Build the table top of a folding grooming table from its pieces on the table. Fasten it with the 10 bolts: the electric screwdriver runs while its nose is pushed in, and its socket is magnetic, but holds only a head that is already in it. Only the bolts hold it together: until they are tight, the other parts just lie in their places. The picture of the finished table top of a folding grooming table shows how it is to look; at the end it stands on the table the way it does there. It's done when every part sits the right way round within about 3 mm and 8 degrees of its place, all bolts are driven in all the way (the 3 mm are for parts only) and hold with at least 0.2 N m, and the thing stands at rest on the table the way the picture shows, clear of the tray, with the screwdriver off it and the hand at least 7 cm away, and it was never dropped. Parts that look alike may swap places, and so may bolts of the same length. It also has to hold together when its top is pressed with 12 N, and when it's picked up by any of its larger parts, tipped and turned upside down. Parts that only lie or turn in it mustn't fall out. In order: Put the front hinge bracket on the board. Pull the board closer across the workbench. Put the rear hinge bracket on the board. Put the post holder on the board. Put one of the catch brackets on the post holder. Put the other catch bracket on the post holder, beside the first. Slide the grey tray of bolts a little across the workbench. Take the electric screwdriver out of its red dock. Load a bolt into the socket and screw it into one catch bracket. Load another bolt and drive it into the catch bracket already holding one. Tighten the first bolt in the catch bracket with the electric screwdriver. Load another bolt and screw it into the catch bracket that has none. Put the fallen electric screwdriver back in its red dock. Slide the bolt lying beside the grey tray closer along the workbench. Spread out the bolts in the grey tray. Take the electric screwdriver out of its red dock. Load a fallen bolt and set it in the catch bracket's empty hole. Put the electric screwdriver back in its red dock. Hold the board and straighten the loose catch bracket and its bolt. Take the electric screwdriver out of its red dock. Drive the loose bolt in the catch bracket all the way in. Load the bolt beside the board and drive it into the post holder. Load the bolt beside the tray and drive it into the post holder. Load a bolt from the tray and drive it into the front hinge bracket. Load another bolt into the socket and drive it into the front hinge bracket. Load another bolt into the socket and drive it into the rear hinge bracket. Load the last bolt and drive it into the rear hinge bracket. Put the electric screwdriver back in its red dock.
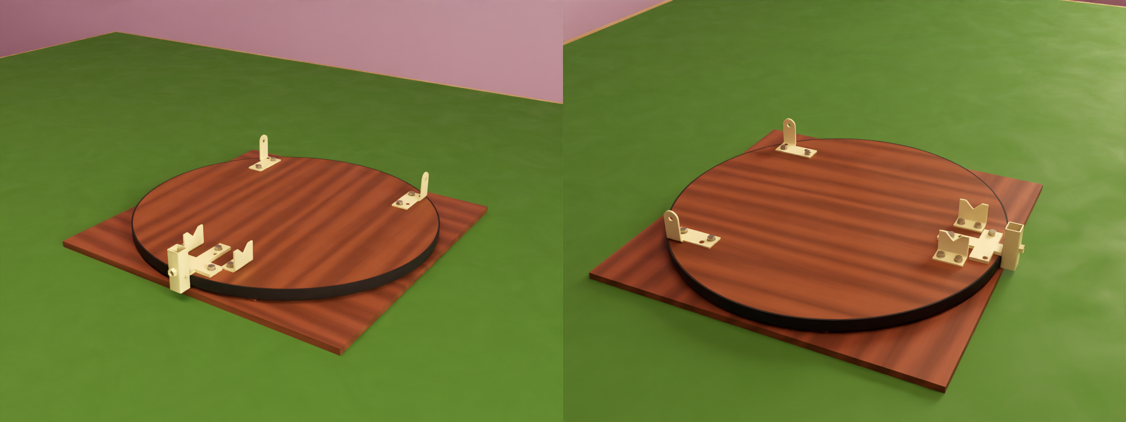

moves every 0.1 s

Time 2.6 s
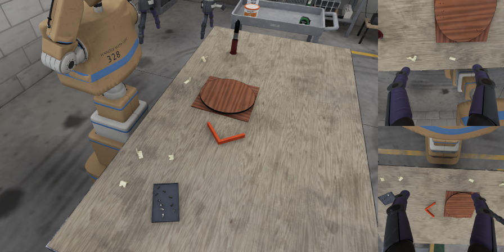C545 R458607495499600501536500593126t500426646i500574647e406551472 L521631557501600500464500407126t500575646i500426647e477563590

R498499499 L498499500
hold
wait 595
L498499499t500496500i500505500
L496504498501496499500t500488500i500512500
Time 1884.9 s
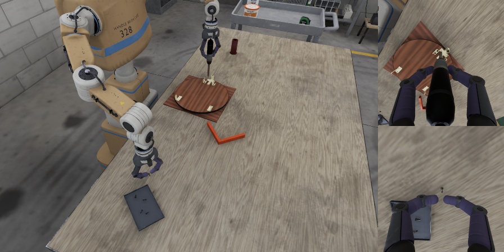C545 R460699385500600502584499554008t500487630i500512631e418612414 L525658543502600498592499540024t500520646i500479646e506571594

hold
hold
hold
hold
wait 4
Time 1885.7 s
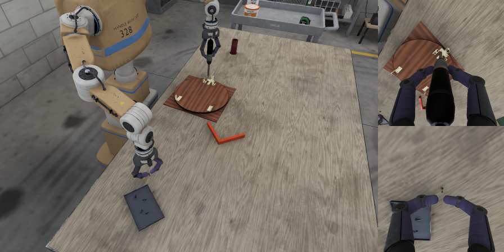C545 R460699385500600502584499554008t500487630i500512631e418612414 L525658543502600498592499540024t500520646i500479646e506571594

hold
hold
hold
hold
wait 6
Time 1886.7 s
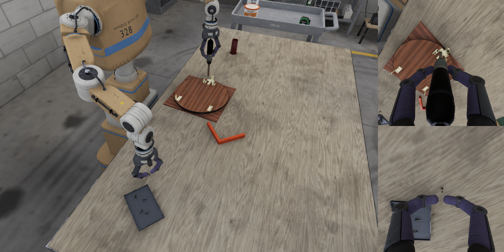C545 R460699385500600502584499554008t500487630i500512631e418612414 L525658543502600498592499540024t500520646i500479646e506571594

hold
hold
hold
hold
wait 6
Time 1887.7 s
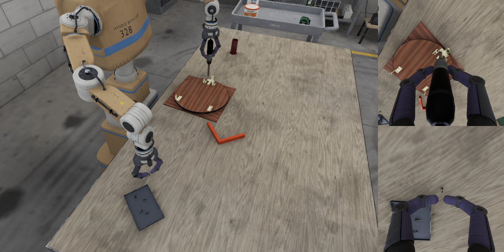C545 R460699385500600502584499554008t500487630i500512631e418612414 L525658543502600498592499540024t500520646i500479646e506571594

hold
hold
hold
hold
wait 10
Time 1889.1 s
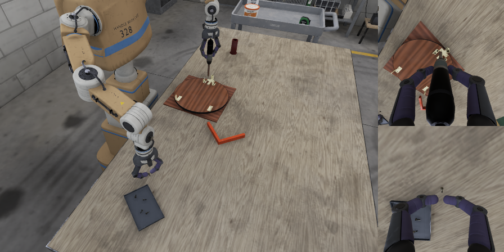C545 R460699385500600502584499554008t500487630i500512631e418612414 L525658543502600498592499540024t500520646i500479646e506571594

hold
L499503503
L499511504
L499512503
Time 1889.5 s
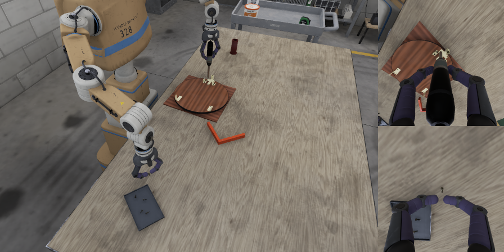C545 R460699385500600502584499554008t500487630i500512631e418612414 L525662544502600498592499540024t500520646i500479646e506573595

L499507502
L499501502
L499500502
L499500502
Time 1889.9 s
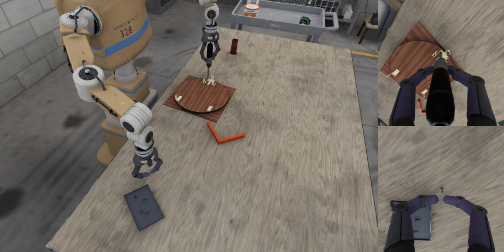C545 R460699385500600502584499554008t500487630i500512631e418612414 L525664544502600498592499540023t500520646i500479646e507574595

hold
hold
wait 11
L499499501
L499501501
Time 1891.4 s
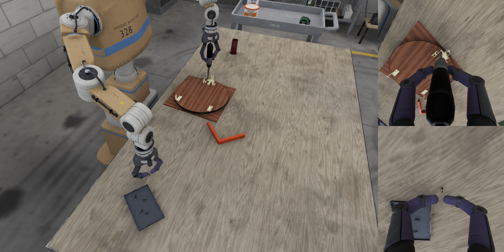C545 R460699385500600502584499554008t500487630i500512631e418612414 L525664544502600498592499540023t500520646i500479646e507574595

L499502502
L499503502
L499503502
L499504502
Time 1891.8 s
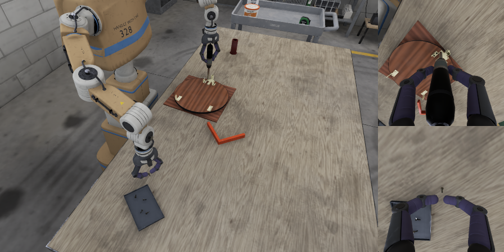C545 R460699385500600502584499554008t500487630i500512631e418612414 L525665544502600498592499540023t500520646i500480646e507575595

hold
L499503502
L499503502
L499504502
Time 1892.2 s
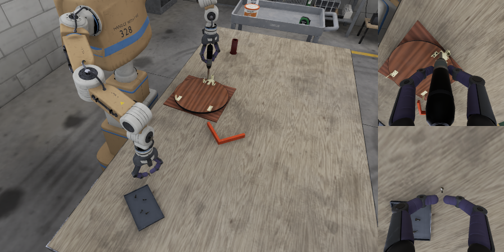C545 R460699386500600502584499554008t500487630i500512631e418612414 L525666544502600498592499540023t500520646i500480646e507576595

L499504502
L499504502
L499505502
hold
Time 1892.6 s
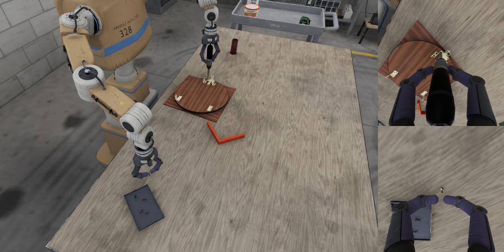C545 R460699386500600502584499554008t500487630i500512631e419612414 L525666544502600498592499540023t500520646i500480646e507576595

L499505502
hold
L499506503
hold
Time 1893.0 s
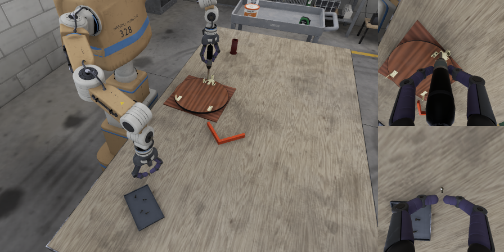C545 R460699386500600502584499554008t500487630i500512631e419612414 L525666544502600498592499540023t500520646i500480646e507576594

hold
L499507502
hold
Lt500476489i500535482
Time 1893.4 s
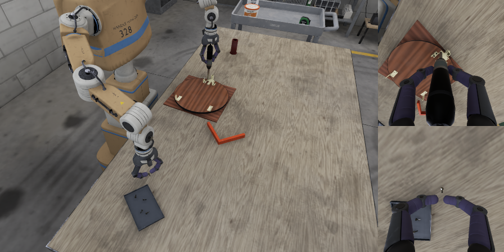C545 R460699386500600502584499554008t500487630i500512631e419612414 L525666544502600498592499540023t500520646i500480646e508576594

L499507503
hold
L499507502
hold
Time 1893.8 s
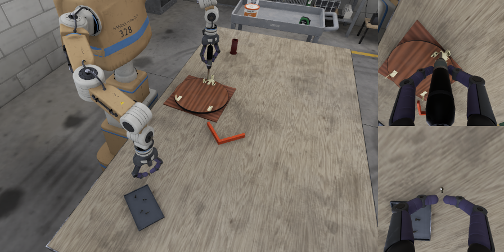C545 R460699386500600502584499554008t500487630i500512631e419612414 L525667544502600498592499540023t500520646i500479646e508576594

L499507502
hold
L498508502
hold
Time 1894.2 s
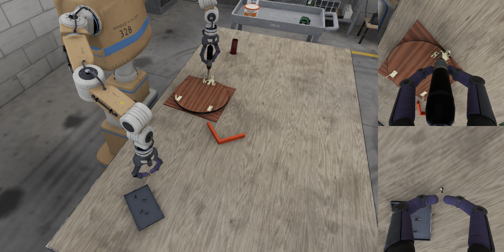C545 R460699386500600502584499554008t500487630i500512631e419612414 L525667544502600498592499540023t500520646i500480646e508577594

hold
hold
hold
L499507503500500500500
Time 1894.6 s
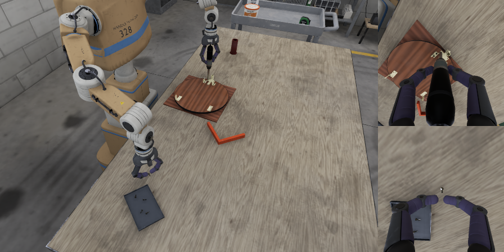C545 R460699386500600502584499554008t500487630i500512631e419612414 L525667544502600498592499540023t500520646i500479646e508577594

hold
hold
hold
hold
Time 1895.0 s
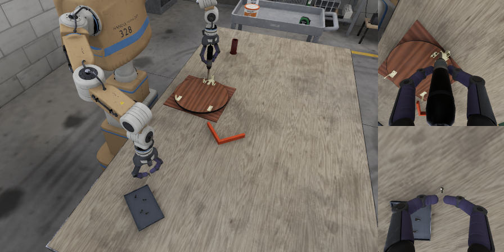C545 R460699386500600502584499554008t500487630i500512631e419612414 L525667544502600498591499541024t500520646i500479646e508577594

hold
hold
hold
hold
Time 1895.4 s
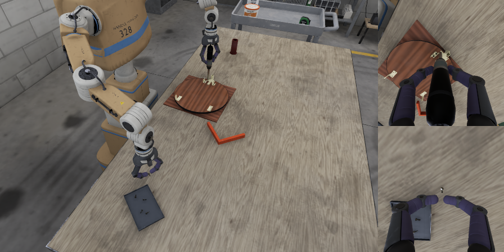C545 R460699386500600502584499554008t500487630i500512631e419612414 L525667544502600498592499540023t500520646i500479646e508577594

hold
hold
hold
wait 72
R499499503500498500500
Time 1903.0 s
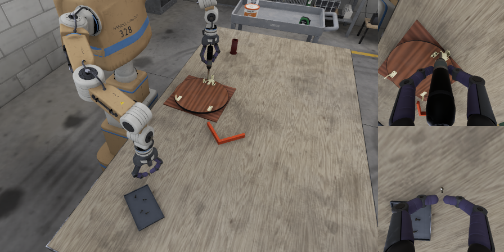C545 R460699386500600502584499554008t500487630i500512631e419612414 L525667544502600498592499540023t500520646i500479646e508577594

R499502504500494500500
R499506505500491500500
R500508506499490500500
R500507505499492500500
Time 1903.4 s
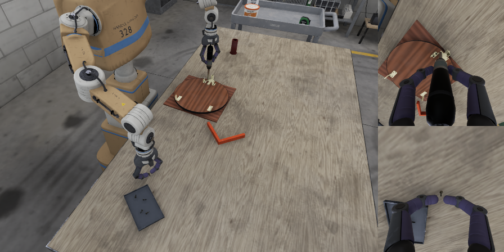C545 R460701387500600502579499562008t500487630i500512631e418613415 L525667544502600498592499540023t500520646i500479646e508577594

R499505503500495500500
R499503502
R499502502
R499501502
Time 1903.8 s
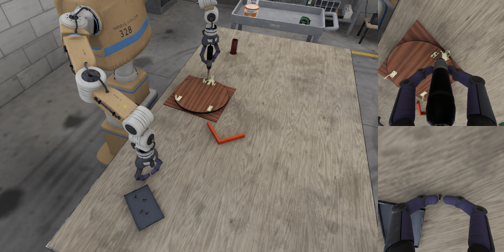C545 R460704387500600501575499567008t500487630i500512630e419614415 L525667544502600498592499540023t500520646i500479646e508577594

hold
hold
Rt500500501
Ri500501501
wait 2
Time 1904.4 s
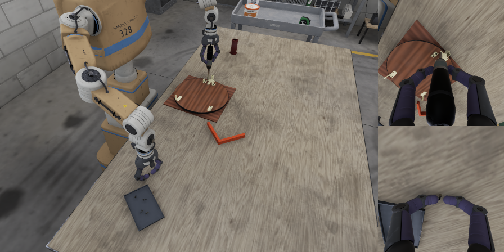C545 R460704387500600501575499567008t500487630i500512630e419614415 L525667544502600498592499540023t500520646i500479646e508577594

hold
hold
Ri500501501
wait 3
Ri500502501
hold
L498505502
L499502502
R499500502t500499501 L499498502
L498493502
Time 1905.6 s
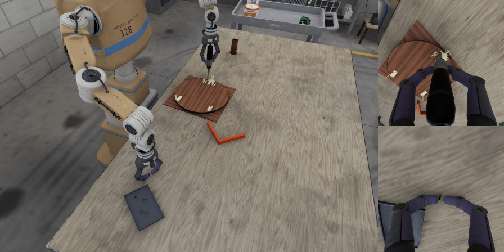C545 R460704387500600501575499567008t500487630i500512630e419614415 L525666544502600498592499540023t500520646i500479646e507576594

L498487501
L499479500e495486497
L500474500
Rt500499502 L500477499
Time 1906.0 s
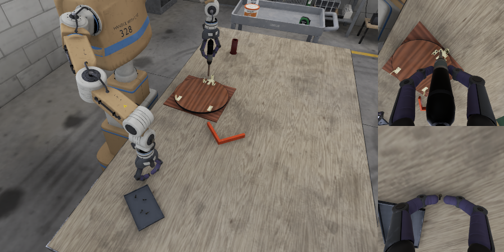C545 R460704387500600501575499567008t500487630i500512630e419614415 L525658544502600498592499540024t500520646i500479646e506571595

L500484499
L500491500
hold
hold
Rt500504501i500496501
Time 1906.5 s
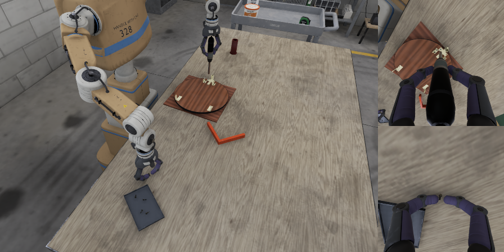C545 R460704387500600501575499567008t500487630i500513630e419614415 L525655543502600498592499540024t500520646i500479646e505569594

Rt500504500i500495500
Rt500504500
Rt500504500i500495500
Ri500495500
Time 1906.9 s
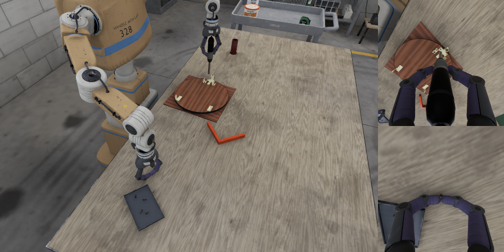C545 R461704387500600501575499567000t500491630i500508630e419614415 L525655543502600498592499540024t500520646i500479646e505569594

Rt500503500
Rt500500499i500498499
Rt500501498i500496497
hold
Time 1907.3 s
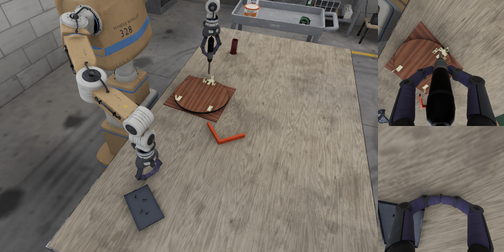C545 R461704387500600501575499567000t500492629i500506630e419614415 L525655543502600498592499540024t500520646i500479646e505569594

Rt500503499i500495498
hold
Rt500504499i500494498
Rt500504498i500493496
Rt500505498i500492496
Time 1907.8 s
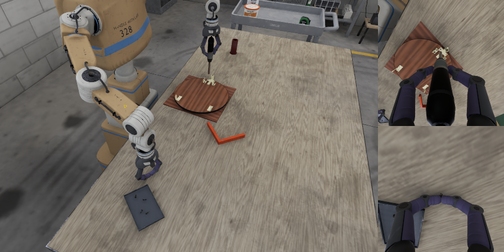C545 R461704387500600501575499567000t500493629i500507630e419614415 L525655543502600498592499540024t500520646i500479646e505569594

Rt500505497i500491495
Ri500490495
Rt500506496i500489494
hold
Rt500507496i500488493
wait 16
R498498502 L498496501500502500500
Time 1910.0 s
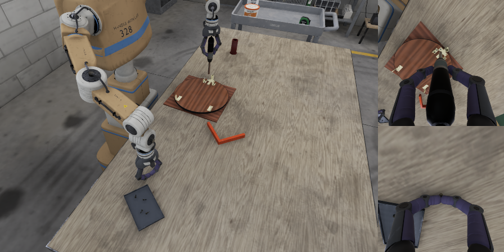C545 R461704387500600501575499567000t500493629i500506630e419614415 L525655543502600498592499540024t500520646i500479646e505569594

R498496503 L495493499500505500500
R498491504 L491488498500509500500
R499486506500501499500i500488492 L488484498500512500500
R502481514502504497500 L485480497500515500500
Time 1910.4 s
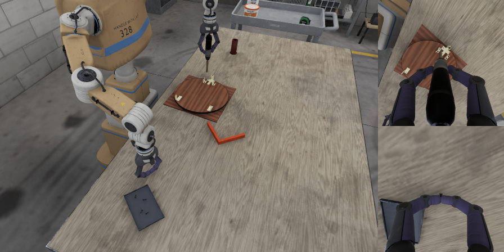C545 R461700389501600502575498566000t500493630i500506630e417613414 L522650542502600498597499525024t500520646i500479646e504566594

R504479522505507495500e485490492 L484478495500517499500
R507481531507510493500e482489492 L483478495500518500500
R510485541509512491500e479492493 L484478495500518500500
R513490547511514490500 L486480495500516500500
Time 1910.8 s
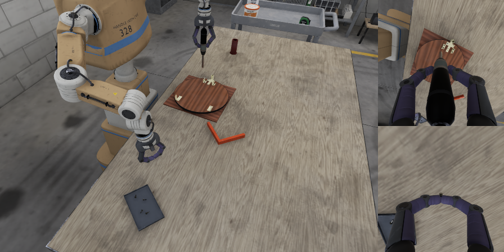C545 R465693403513599511584483552000t500493630i500506630e407609410 L515641539502600498600498499024t500520646i500479646e500559593

R515491550513515490500 L487483495499514500500
R515492550514515490500 L490488497499510500500
R514493550515515491500 L495492500500506500500
R515494550516515491500 L497495501
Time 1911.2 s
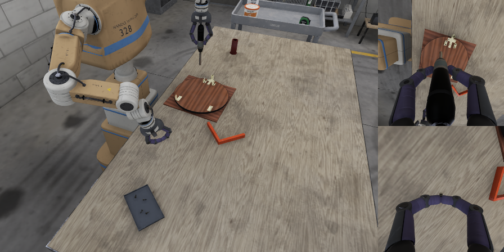C545 R471691425530592525589464527000t500493630i500506630e399611409 L512637537502600497599498485024t500520646i500479646e498555593

R515494550516515491500
R515493549516514492500
R515491550517513492500
R515492549517513492500
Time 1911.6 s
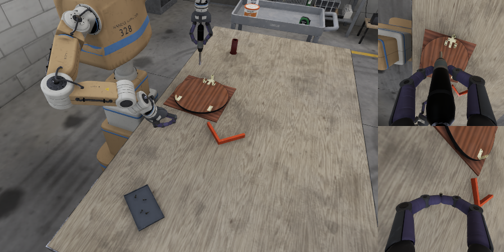C545 R477688443544582536588452502000t500493630i500506630e394616409 L512637537502600497599498486024t500520646i500479646e497555592

R515494551518513493500e499515503
R516494551519512494500
R516493549519511494500
R516493549519510494500
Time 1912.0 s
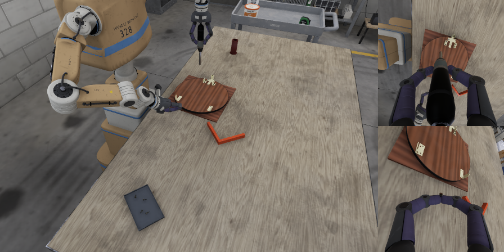C545 R485685468559564549581450469000t500493630i500506630e394623412 L512637537502600497599498486024t500520646i500479646e497556592

R516493550520510494500
R515494549520510495500
R513494549521509496500
R514494549521508496500
